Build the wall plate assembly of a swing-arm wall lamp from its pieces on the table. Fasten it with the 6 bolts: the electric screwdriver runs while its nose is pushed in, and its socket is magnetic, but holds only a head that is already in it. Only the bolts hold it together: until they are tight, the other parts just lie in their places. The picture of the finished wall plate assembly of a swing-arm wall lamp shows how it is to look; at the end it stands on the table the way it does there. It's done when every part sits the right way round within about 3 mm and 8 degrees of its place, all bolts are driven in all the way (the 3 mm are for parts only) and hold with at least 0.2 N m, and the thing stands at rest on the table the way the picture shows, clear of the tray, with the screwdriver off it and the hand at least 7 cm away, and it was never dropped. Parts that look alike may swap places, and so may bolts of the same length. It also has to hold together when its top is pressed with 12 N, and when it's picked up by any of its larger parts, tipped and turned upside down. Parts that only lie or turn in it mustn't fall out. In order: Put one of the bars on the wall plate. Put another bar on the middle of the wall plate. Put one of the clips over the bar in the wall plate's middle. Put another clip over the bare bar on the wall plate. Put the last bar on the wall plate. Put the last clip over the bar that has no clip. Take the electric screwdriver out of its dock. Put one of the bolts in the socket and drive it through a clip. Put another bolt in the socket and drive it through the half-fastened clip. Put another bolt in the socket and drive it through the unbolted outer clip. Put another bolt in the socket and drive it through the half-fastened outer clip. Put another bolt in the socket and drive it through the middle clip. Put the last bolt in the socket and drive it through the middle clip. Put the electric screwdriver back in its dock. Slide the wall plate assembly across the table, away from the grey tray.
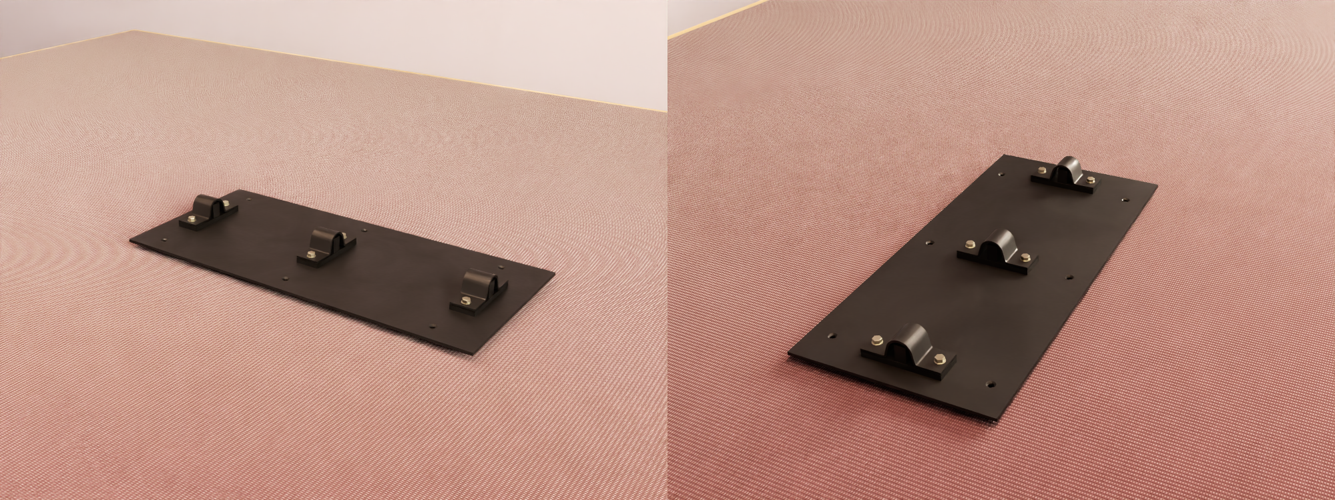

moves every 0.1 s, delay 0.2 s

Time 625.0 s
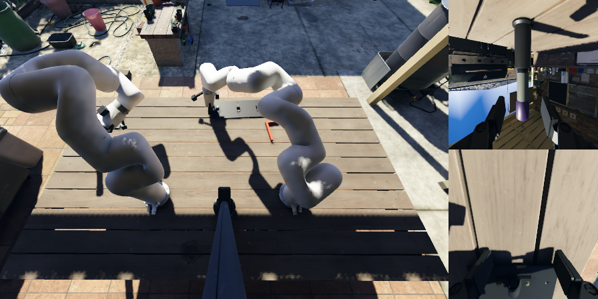C562 R479694426498600500495500600089e544599347 L343656357428526435567500426056e405564326

R530504506499503498500
R529504506500503498500
R529504506500503498500e506492499
R530504505499503498500
R530504505
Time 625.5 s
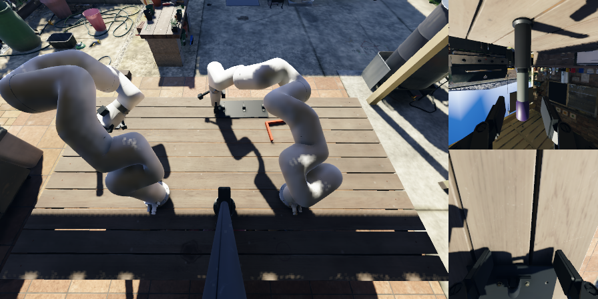C562 R489694428498600500499500600089e548594346 L343656357428526435567500426056e405564326

R529503504500502498500
R528503503500502498500
R529503503
R527504503
R524504502
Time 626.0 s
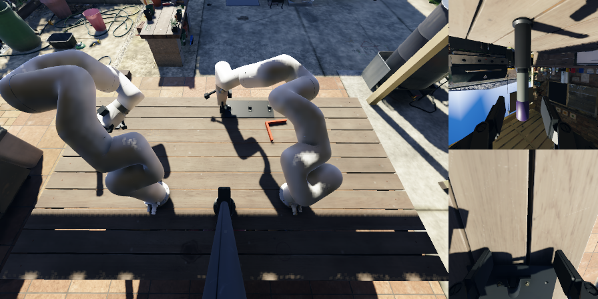C562 R498693429499600501500499600089e552590346 L343656357428526435567500426056e405564326

R521504502
R517504502
R514504502
hold
hold
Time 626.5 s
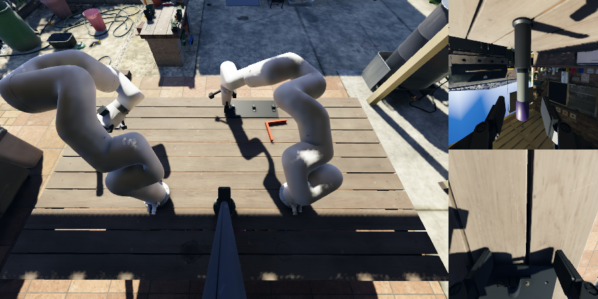C562 R503693429499600501500499600089e554588346 L343656357428526435567500426056e405564326

hold
hold
hold
hold
hold
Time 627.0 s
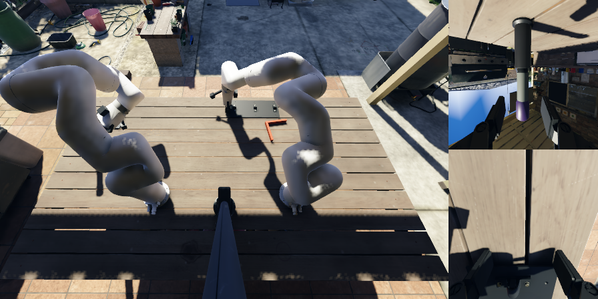C562 R505694429499600500501500600089e554588346 L343656357428526435567500426056e405564326

hold
hold
hold
hold
hold
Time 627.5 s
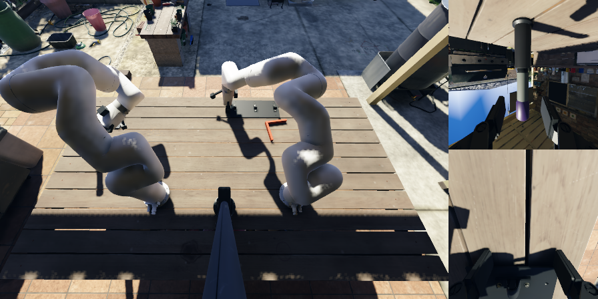C562 R505694429500600500501500600089e554588346 L343656357428526435567500426056e405564326

hold
hold
hold
hold
hold
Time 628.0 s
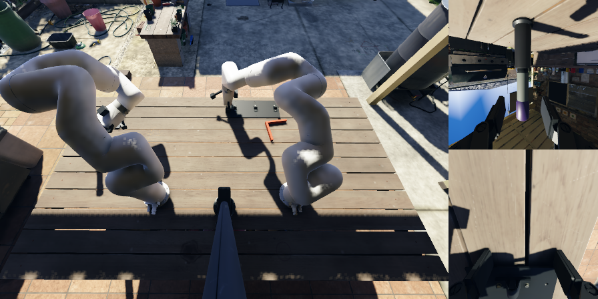C562 R505694429500600500501500600089e554588346 L343656357428526435567500426056e405564326

hold
hold
hold
hold
hold
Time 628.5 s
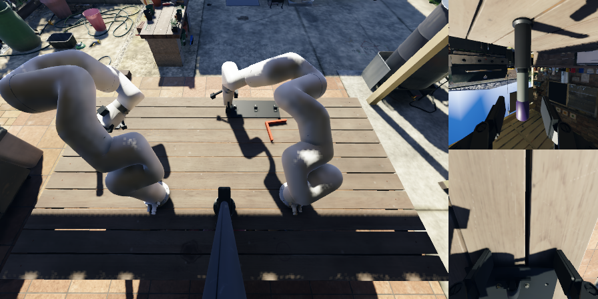C562 R505694429500600500501500600089e554588346 L343656357428526435567500426056e405564326

hold
hold
hold
hold
hold
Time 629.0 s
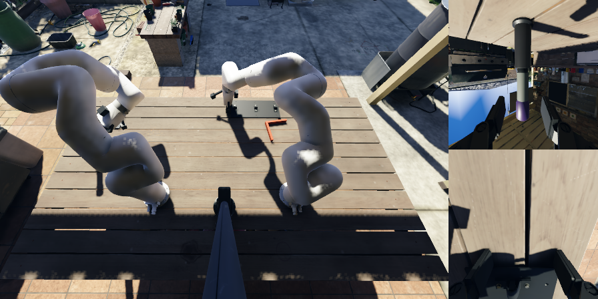C562 R506694430500600500501500600089e554588346 L343656357428526435567500426056e405564326

hold
hold
hold
hold
R501500500
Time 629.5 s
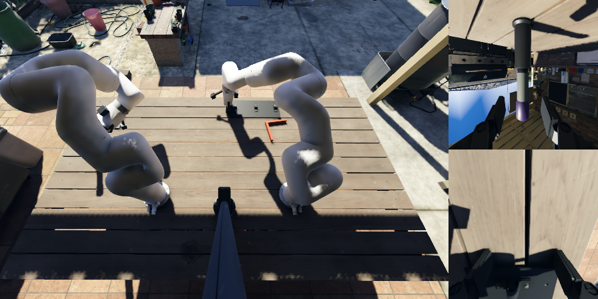C562 R506694430500600500501500600089e554588346 L343656357428526435567500426056e405564326

R502500500
R505500500
R509500499
R515500499
R520500500
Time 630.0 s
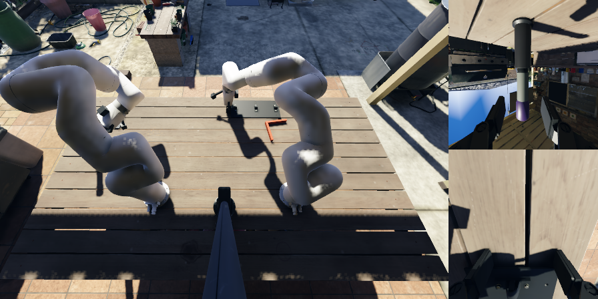C562 R506694429500600500501500600089e554587346 L343656357428526435567500426056e405564326

R524501501500500499500
R525501502
R525500502
R526500503
R526501503
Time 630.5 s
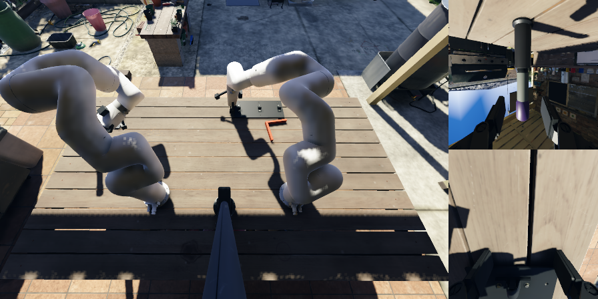C562 R513694429499600500500500600089e558584345 L343656357428526435567500426056e405564326

R525501502
R527501501
R526501501
R526502501
R526501502
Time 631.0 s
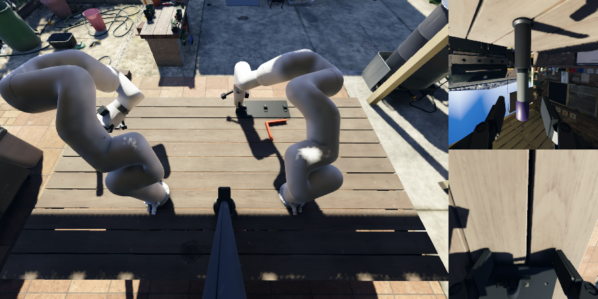C562 R523694429499600500500500600089e562581344 L343656357428526435567500426056e405564326

R527501502
R528501502
R527501501
R526501501
R525502501
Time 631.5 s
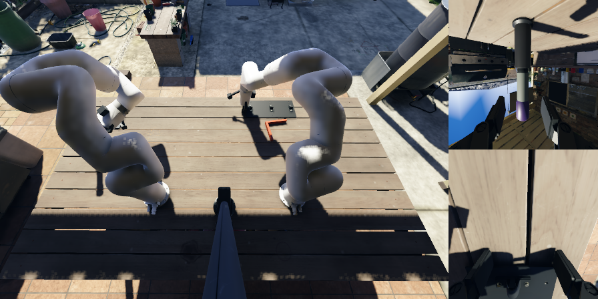C562 R532694429499600500500500600089e566579343 L343656357428526435567500426056e405564326

R524502501
R523502501
R521502501
R517502501
hold
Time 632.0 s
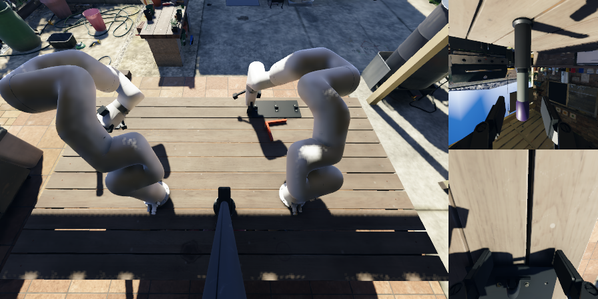C562 R540694429499600500500500600089e569578343 L343656357428526435567500426056e405564326

hold
R509501500
R507501500
hold
hold
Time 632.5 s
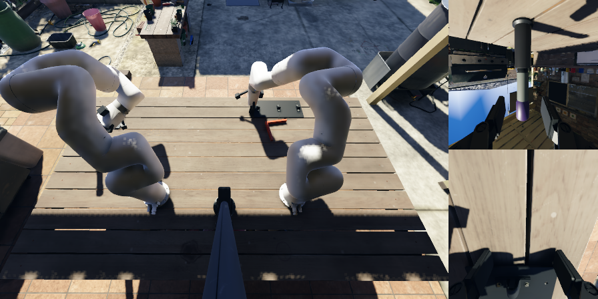C562 R543694429500600500500500600089e569578343 L343656357428526435567500426056e405564326

hold
hold
hold
hold
hold
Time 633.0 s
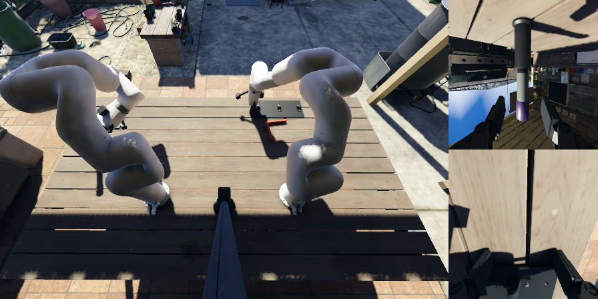C562 R543694429500600500500500600089e569578343 L343656357428526435567500426056e405564326

hold
hold
hold
hold
hold
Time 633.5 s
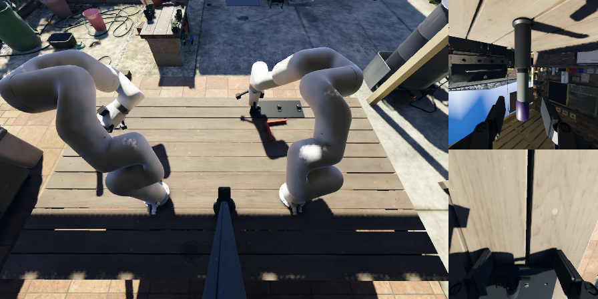C562 R543694429500600500500500600089e569578343 L343656357428526435567500426056e405564326

hold
hold
hold
hold
hold
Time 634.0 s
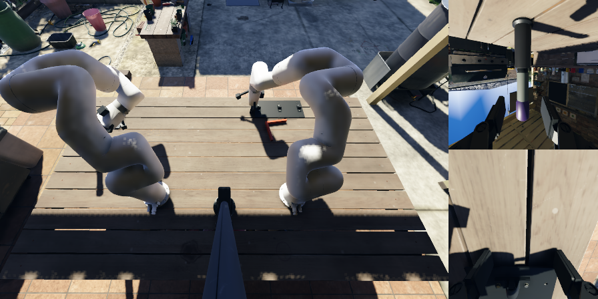C562 R543694429500600500500500600089e569578343 L343656357428526435567500426056e405564326

hold
hold
hold
hold
hold
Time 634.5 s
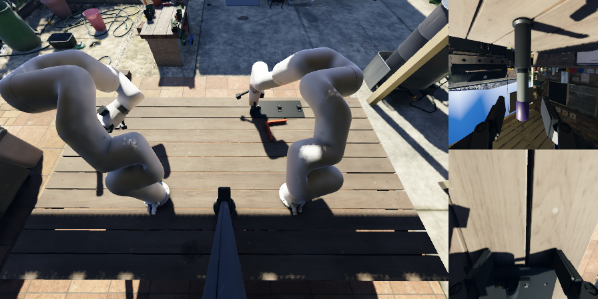C562 R543694429500600500500500600089e569578343 L343656357428526435567500426056e405564326

hold
hold
hold
hold
hold
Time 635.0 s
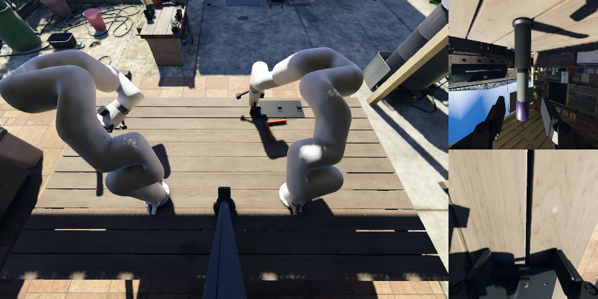C562 R543694429500600500500500600089e569578343 L343656357428526435567500426056e405564326

hold
hold
hold
hold
hold
